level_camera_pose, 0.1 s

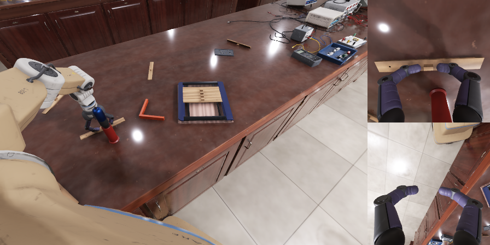R 510 282 100, 0 100 0, -79 0 61, 39, tips 0 -28 130, 0 27 131. L -402 646 500, 0 100 0, 83 0 55, 30, tips 0 23 130, 0 -23 131. Base. Head 28 50. Camera 649, 0 77 64, 100 0 0
R627570275500600500421500561039t500500500i500500500 L400661375500600500583500555030t500500500i500500500 B500500500 E500500

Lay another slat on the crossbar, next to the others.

L400662375500600500583500555029i500499500
